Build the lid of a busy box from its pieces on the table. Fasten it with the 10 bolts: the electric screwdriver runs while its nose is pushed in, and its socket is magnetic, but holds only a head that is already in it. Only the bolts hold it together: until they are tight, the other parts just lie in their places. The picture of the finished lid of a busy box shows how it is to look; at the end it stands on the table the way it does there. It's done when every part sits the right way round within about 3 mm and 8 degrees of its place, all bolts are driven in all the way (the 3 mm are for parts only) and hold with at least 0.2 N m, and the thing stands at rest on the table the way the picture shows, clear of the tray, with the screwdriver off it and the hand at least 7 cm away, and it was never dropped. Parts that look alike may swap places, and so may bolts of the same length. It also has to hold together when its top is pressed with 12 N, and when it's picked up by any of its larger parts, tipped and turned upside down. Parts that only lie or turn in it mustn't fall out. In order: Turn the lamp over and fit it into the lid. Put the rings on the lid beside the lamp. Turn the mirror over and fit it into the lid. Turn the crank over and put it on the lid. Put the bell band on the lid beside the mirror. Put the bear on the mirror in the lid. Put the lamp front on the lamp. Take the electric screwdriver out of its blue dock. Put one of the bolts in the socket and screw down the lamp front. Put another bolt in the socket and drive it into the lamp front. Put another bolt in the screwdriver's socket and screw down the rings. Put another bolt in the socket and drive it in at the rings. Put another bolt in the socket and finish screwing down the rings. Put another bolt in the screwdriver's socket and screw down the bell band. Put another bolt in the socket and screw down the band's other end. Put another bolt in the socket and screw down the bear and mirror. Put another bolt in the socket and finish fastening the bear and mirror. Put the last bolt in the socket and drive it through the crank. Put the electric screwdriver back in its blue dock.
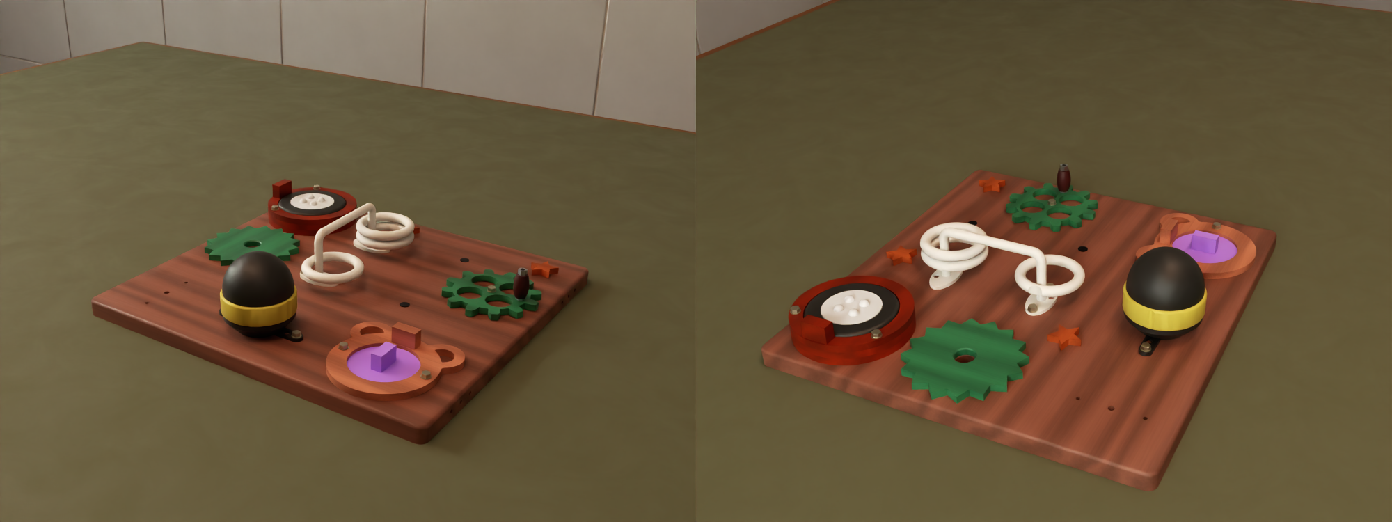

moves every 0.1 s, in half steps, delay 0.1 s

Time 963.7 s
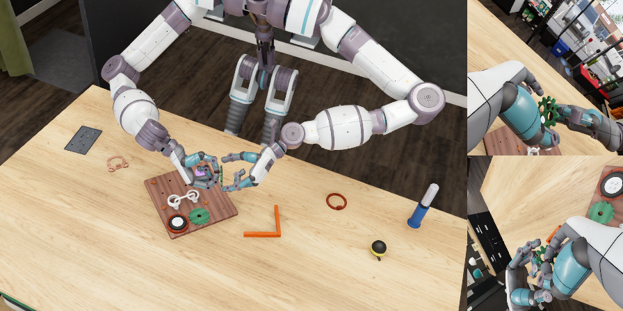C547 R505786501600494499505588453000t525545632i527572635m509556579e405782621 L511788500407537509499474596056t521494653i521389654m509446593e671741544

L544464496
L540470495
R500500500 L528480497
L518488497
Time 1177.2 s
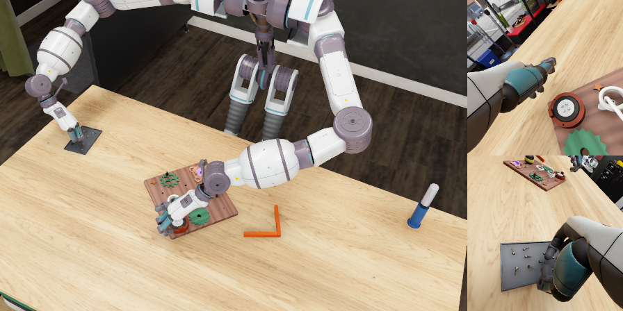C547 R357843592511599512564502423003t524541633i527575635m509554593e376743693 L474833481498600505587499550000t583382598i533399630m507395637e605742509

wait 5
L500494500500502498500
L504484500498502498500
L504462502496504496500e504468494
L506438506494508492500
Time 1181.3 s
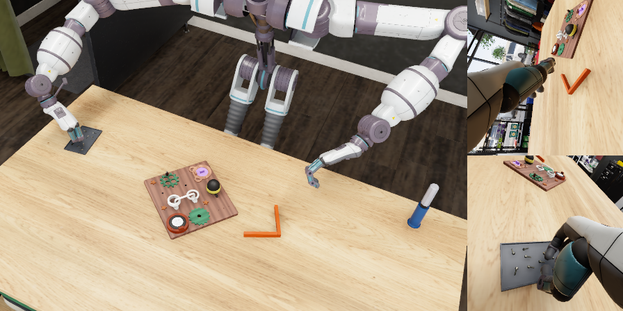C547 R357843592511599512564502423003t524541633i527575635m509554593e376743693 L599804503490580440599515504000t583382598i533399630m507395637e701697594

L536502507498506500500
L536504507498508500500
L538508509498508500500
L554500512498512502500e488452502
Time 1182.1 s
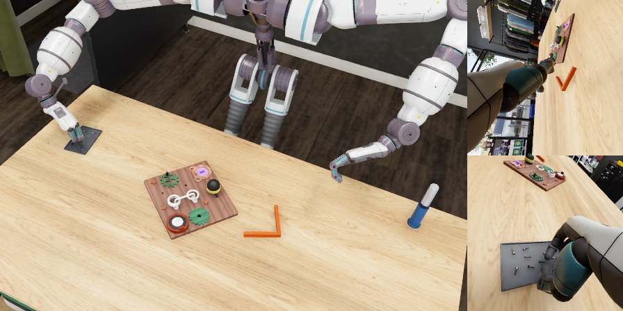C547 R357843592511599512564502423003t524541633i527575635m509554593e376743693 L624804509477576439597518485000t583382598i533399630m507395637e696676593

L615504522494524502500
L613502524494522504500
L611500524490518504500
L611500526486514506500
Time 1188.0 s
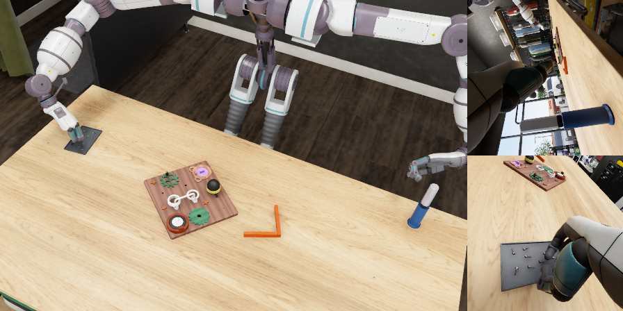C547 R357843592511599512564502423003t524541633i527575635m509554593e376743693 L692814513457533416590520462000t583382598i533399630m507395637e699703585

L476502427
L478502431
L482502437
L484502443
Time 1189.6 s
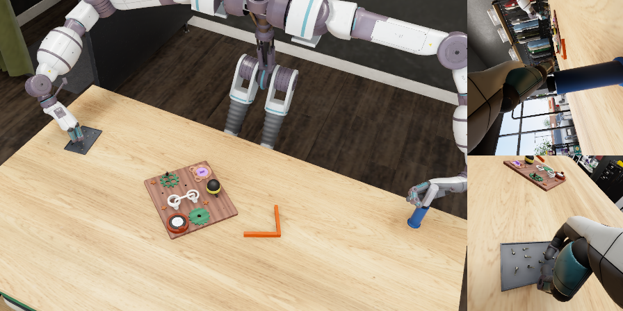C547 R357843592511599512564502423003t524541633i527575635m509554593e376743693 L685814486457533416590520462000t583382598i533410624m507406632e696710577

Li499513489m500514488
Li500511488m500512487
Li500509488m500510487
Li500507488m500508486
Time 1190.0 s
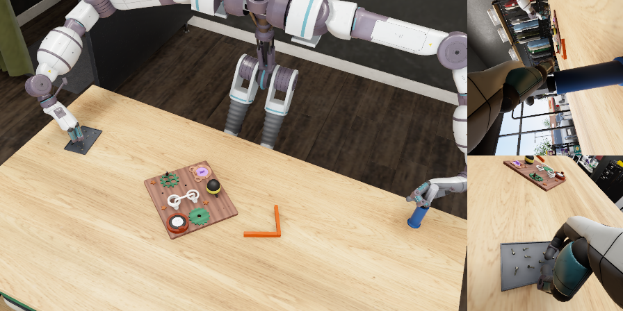C547 R357843592511599512564502423003t524541633i527575635m509554593e376743693 L685814486457533416590520462000t583382598i532425612m507423618e696710577

Li500499501m500509486
Li500501499m500504495
Li500501498m500501499
Li500502497m500501498
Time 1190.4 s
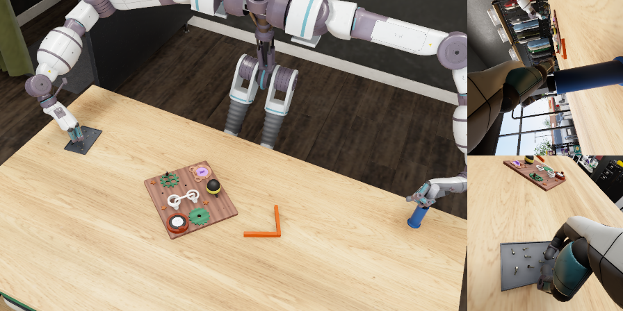C547 R357843592511599512564502423003t524541633i527575635m509554593e376743693 L685814486457533416590520462000t583382598i532429608m507433603e696710577

Li500503496
Li500503495m500502496
Li500503495m500502495
Li500503495m500502495
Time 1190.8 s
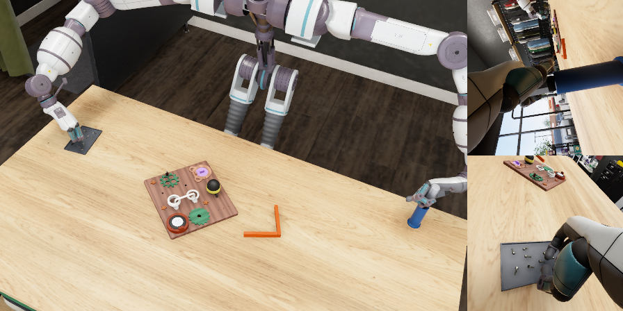C547 R357843592511599512564502423003t524541633i527575635m509554593e376743693 L684814486458532416590520462000t583382598i532431606m507434600e696710577

Lm500501495
Li500503495m500501495
Lm500501495
Li500503495m500501495
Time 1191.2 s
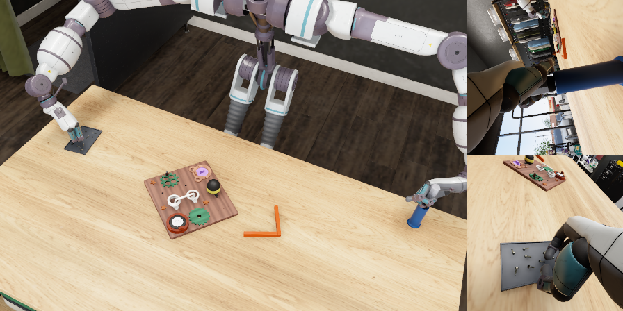C547 R357843592511599512564502423003t524541633i527575635m509554593e376743693 L684814486458532415590520462000t583382598i532433605m507436595e696711577

Lm500501495
Li500503495m500501495
Lm500501495
Li500503495m500501495
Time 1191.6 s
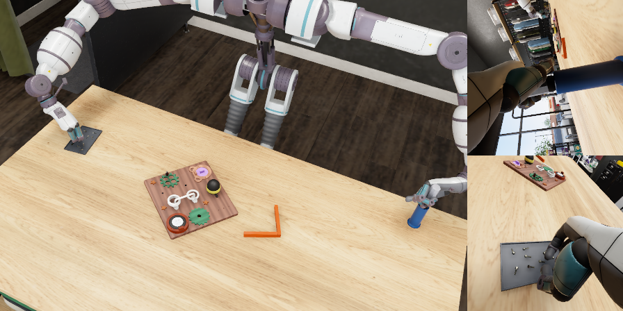C547 R357843592511599512564502423003t524541633i527575635m509554593e376743693 L684814486458532415590521463000t583382597i532436604m507439593e696711577

Li500502495m500501495
Li500502494m500501495
L504494504i500502494m500500494
L504486504m500500494
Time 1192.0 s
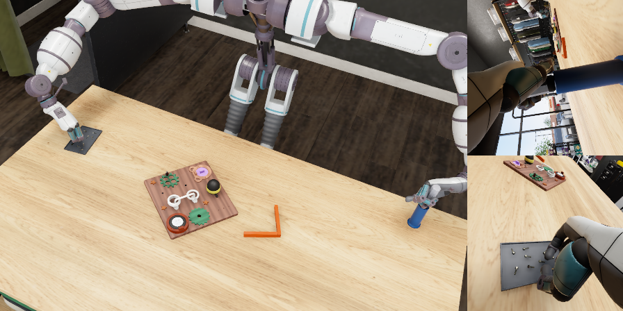C547 R357843592511599512564502423003t524541633i527575635m509554593e376743693 L684814486458532415591521463000t583381597i532438603m507441592e696710577

L506468504i500502494m500500494
L504448504i500502494m500500494e513466536
L502430504i500502494m500500494
L500422502i500502494m500500494
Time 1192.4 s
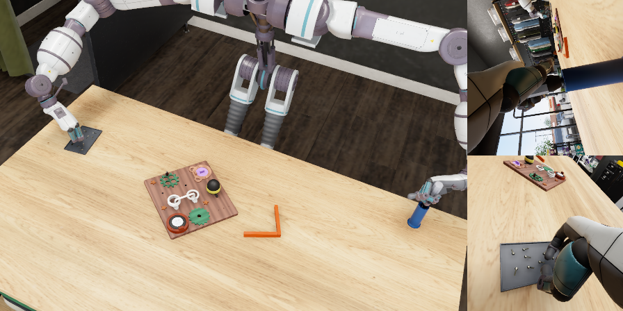C547 R357843591511599512564502424003t524541633i527575635m509554593e377743693 L685807486458532415591520463000t583381597i532440601m507443590e698704583

L500422502i500502494m500500494
L500418502
L500420502i500501494m500500494
L500428500i500501493
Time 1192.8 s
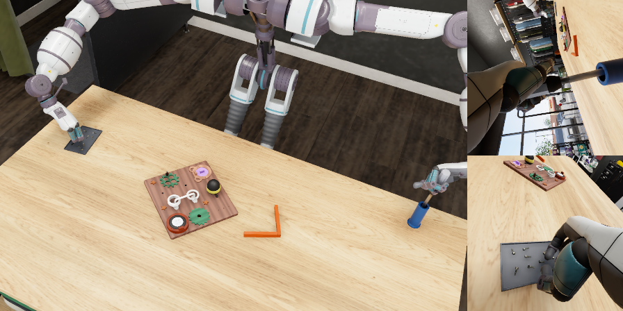C547 R357843591511599512564502423003t524541633i527575635m509554593e376743693 L685791486458532415591520463000t582381597i531443600m507445588e700695592

L500446500m500499494
L500464500i501501493m500499494
L500482500m500499494
Li500501494m500499494
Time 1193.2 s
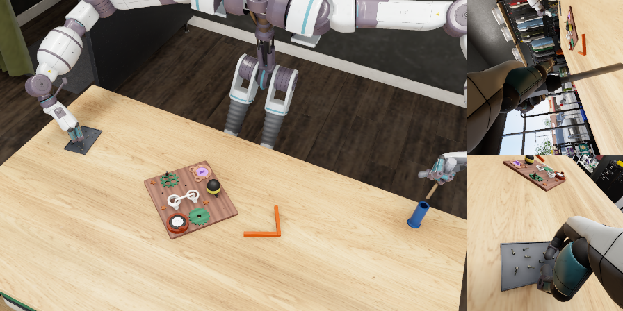C547 R357843592511599512564502423003t524541633i527575635m509554593e377743693 L685781486458532415590520462000t582381597i532445597m507446586e700690596

Li500501494m500499494
L500498500i500501494m500499494
Li500501494m500499494
L500498500502500498500i500501494
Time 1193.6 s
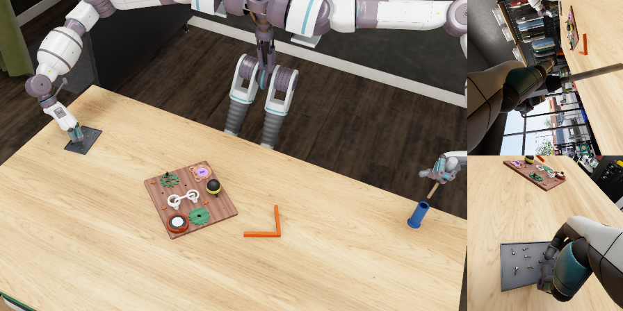C547 R357843592511599512564502423003t524541633i527575635m509554593e377743693 L685781486457532415590520462000t582381597i531447596m507448584e700690595

Li500501493m500499494
hold
Lm500499494
Li501500493m500498494
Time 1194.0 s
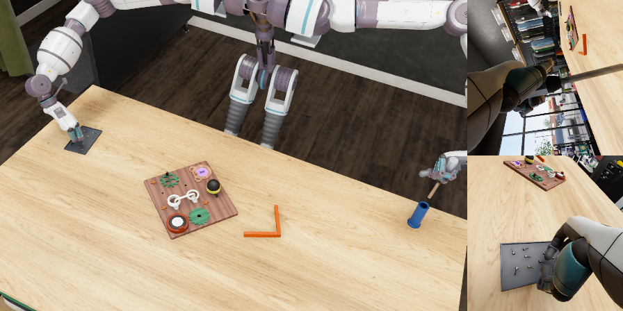C547 R357843592511599512564502423003t524541633i527575635m509554593e377743693 L685780486458533416590520462000t582381597i531450594m507450582e700690596

Lm500498494
Li501500493m500498494
Li500500493m500498494
Lm500498494
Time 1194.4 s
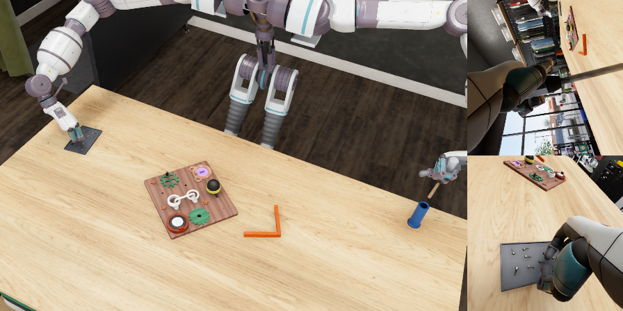C547 R357843592511599512564502423003t524541633i527575635m509554593e377743693 L685780486458533416590520462000t582381597i532451592m507451580e700690596

Li500500493m500498494
Lm500498494
Li500500493m500498494
Li500500493m500498494
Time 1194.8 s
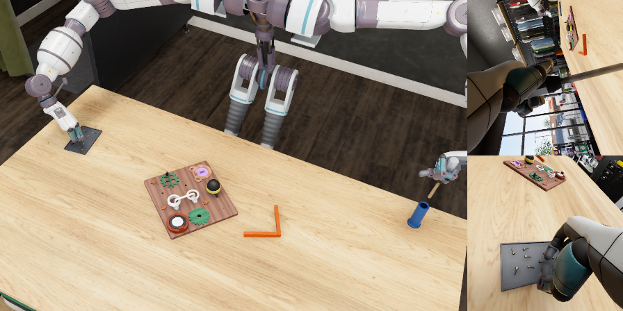C547 R357843592511599512564502423003t524541633i527575635m509554593e377743693 L685780486458533416590520462000t581381597i531453591m507452579e700690596

Lm500498494
Li501500493m500498494
Li501500493
Li501499493m500497494
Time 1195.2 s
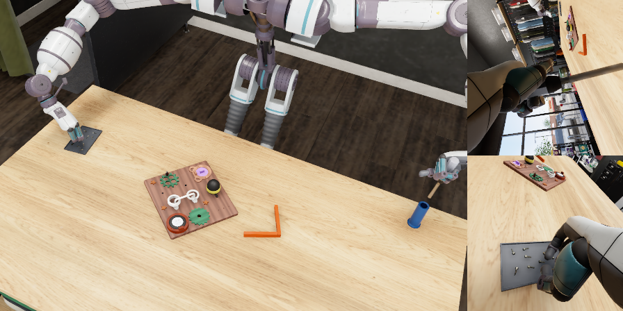C547 R357843592511599512564502423003t524541633i527575635m509554593e377743693 L685780486458533416590520462000t581380597i531454589m508452578e700690596

Li500499493m500497494
Li500499493
Lm500497494
Li501499493
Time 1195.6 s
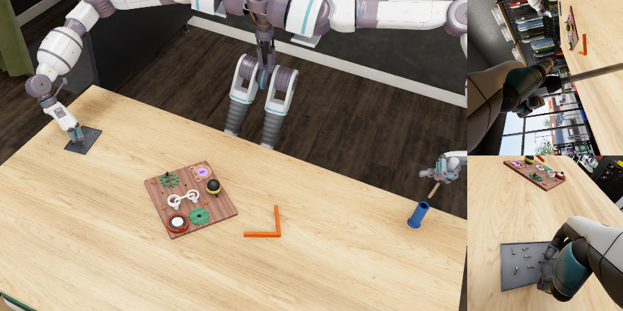C547 R357843592511599512564502423003t524541633i527575635m509554593e377743693 L685780486458533416590520462000t581381597i531456587m508453577e700690596

Lm500497494
Li501499493
Li500499493m499497494
hold
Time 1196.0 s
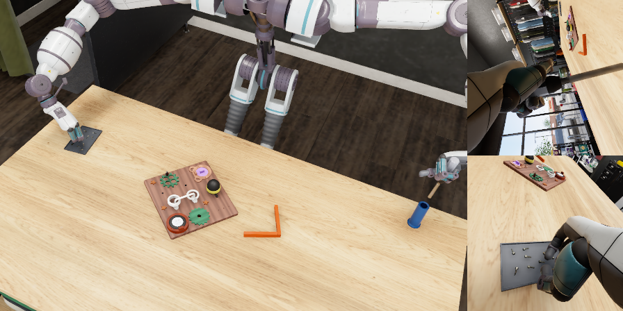C547 R357843592511599512564502423003t524541633i527575635m509554593e377743693 L685780486458533416590520462000t581381597i531457585m508453576e700690596

Li500499493m500497494
Lm500497494
Li501499493
Lm500497494
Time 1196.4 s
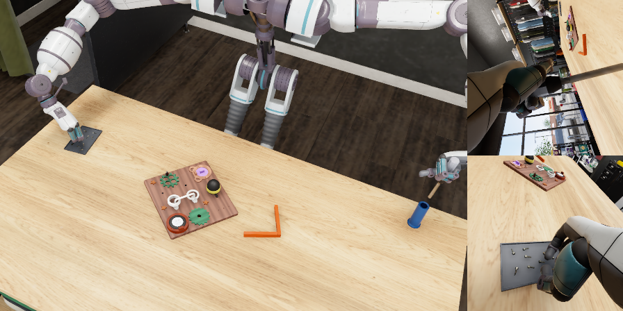C547 R357843592511599512564502423003t524541633i527575635m509554593e377743693 L685780486458533416590520462000t581381597i531457583m507454575e700690596

hold
Lm500497494
hold
Lm500497494
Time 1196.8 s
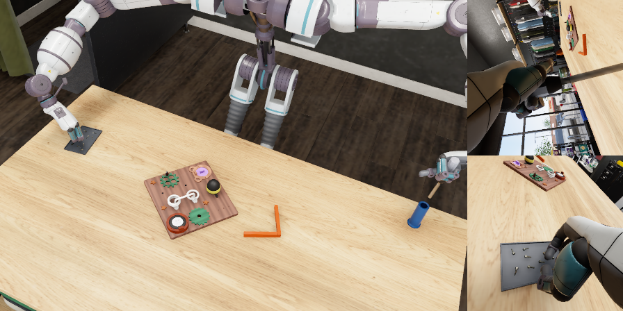C547 R357843592511599512564502423003t524541633i527575635m509554593e377743693 L685780486458533416590520462000t581381597i531458583m508454575e700690596

hold
hold
Lm500497494
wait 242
Rt500502500i500499500
R500502504498502500500m500500499
R502504508498506498500t501503499i501498499m500500496
R505508516496512496500i500498499
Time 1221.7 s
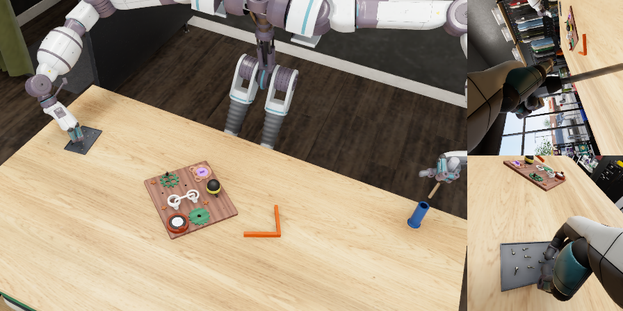C547 R357843592511599511564502423001t524543633i527574635m509554592e377743694 L685780486458533416590520462000t581381597i531458583m508455575e700690596

R507512522494518496500t500499500i500500501m500500501
R509516528492520496500t500499501
R509516524492518496500
R505516516494512496500
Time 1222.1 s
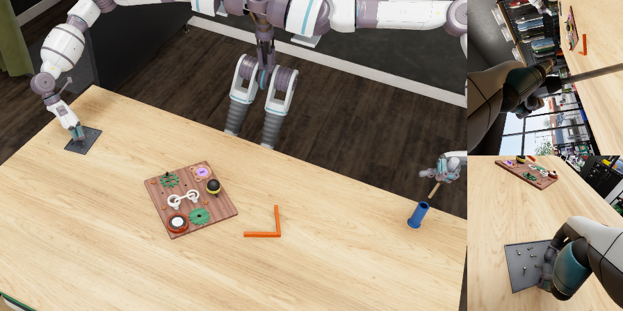C547 R359845596514599507555498417000t524543633i527574636m509554592e377740699 L685780486457533416590520462000t581381597i531458583m508455575e700690596

R502514506
R500514500
R500510498
R500508500
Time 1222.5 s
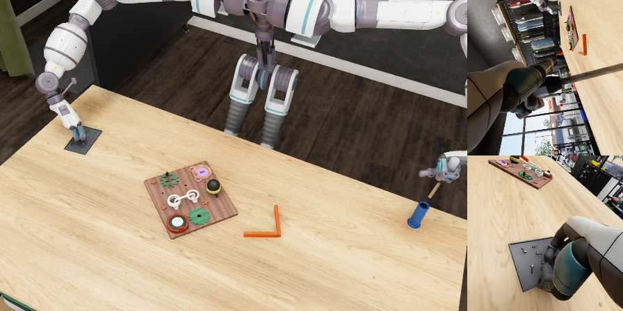C547 R359849597516599503551495414001t524543633i527574636m509554592e378740701 L685780486458533416590520462000t581381597i531458583m508455575e700690596

hold
R500506502
hold
Rt500499500
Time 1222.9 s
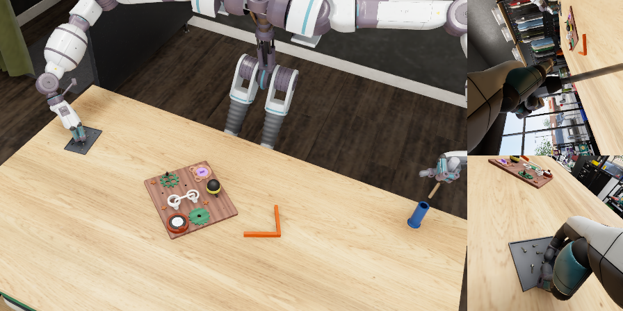C547 R359849597516599504551495414000t524544633i527574636m509554592e378740701 L685781486458533416590520462000t581381597i531458583m508455575e700690596

hold
Rt499498501
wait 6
Rt499497502
hold
hold
hold
hold
L492498504
L482498507502504500500
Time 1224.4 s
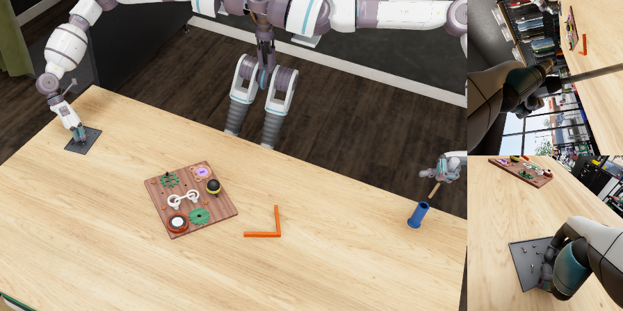C547 R359849597516599504551495414001t524543633i527574636m509554592e378740701 L685781486458533416590520462000t581381597i531458583m508455575e700690596

L459494515502508500500
L437492522500512500500
L419488529500514500500
L409486533500516500500
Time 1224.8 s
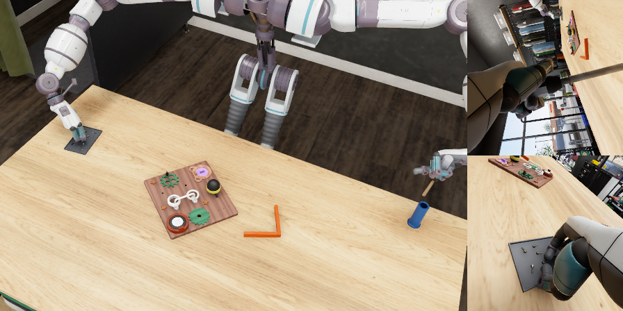C547 R359849597516599504551495414001t524543633i527574636m509554592e378740701 L675780490453532418588520457000t581381597i531458583m508455574e700687598

L401486535500518500500m500497494e499486518
L397488532502520500500
L395486534502520500500
R498506500t500499502i500498500 L397484536500520500500
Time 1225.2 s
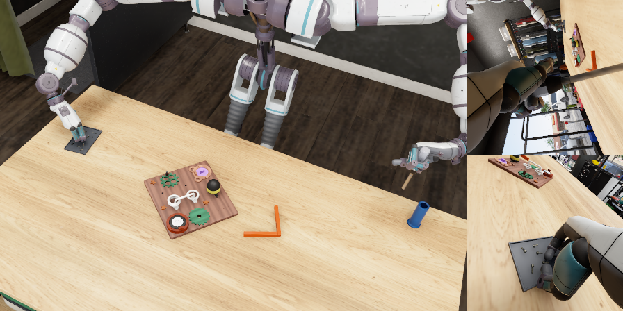C547 R359849597516599504551495414001t524543633i527574636m509554592e377740701 L657778496444532423583520448000t581381597i531458582m508455574e700685601

Rt500504501i500495500 L397484538500520500500
Rt500505500i501494500 L399484539500520500500
Ri501494500 L399484537502518500500
Rt500504500i501495500 L401486535502518500500
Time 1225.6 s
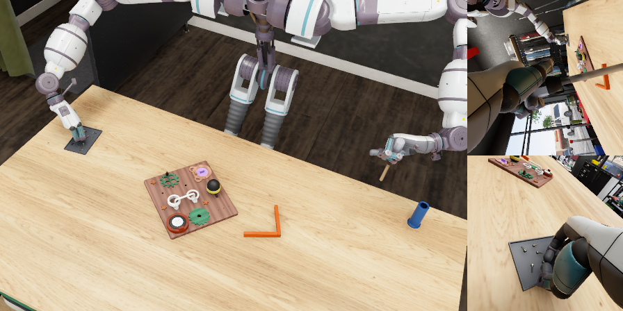C547 R359849598516599504551495414000t525547633i527569636m509554592e377740701 L634775505434531432575520437000t581381597i531458582m508455574e699681602

Rt499498500i500499499 L401486533500520500500e500506494
Rt499501499i500497498m500500499 L399488535500520500500
Rm500500496 L397488534502520500500m500497494
Rt500502500 L399486537502520500500
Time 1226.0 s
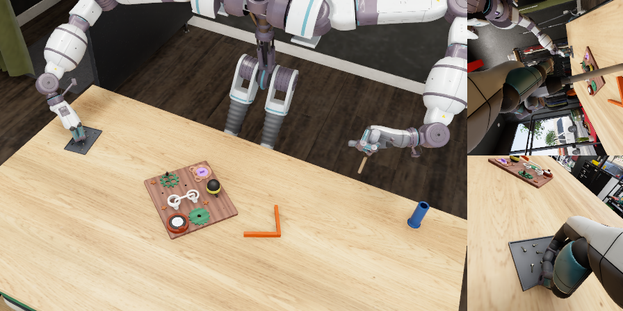C547 R359849597516599504551495414000t525548632i528566635m509554592e377740701 L615772511427531439567520429000t581381597i531458582m508455574e699682601

Rm500500496 L399484535500520500500
Rm500500496 L399486535500518500500
L399486533500518500500
Rm500500498 L397484530500518500500
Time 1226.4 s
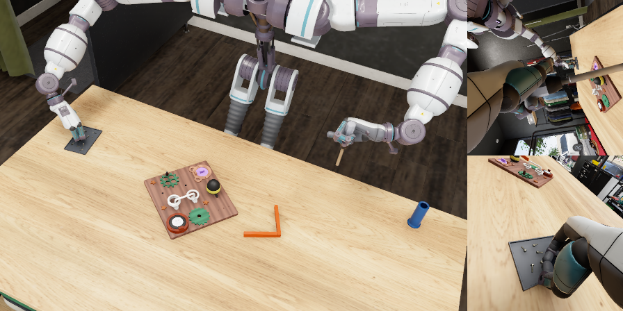C547 R359849597516599504551495414000t525548632i528565635m509554586e377740701 L592769520419530450557520420000t581381597i531458582m508455574e699685594

R500502500 L397484532502518500500
R500498500 L399488535502520500500e495542458
R500490500 L403490537500520500500
R502480500500502498500 L403490535500518500500
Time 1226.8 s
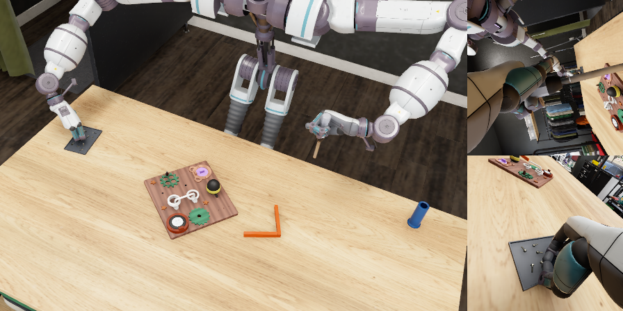C547 R359849597516599504551495414000t525549633i528565635m509554585e377740701 L570767527413530461545520413000t581381597i531458582m508455574e698693586

R506454500504504492500 L401488535500518500500
R514434502511506482500 L401490535500518500500
R522416503517510475500m500500499 L399488535500518500500
R528412505519512471500 L401488535500518500500
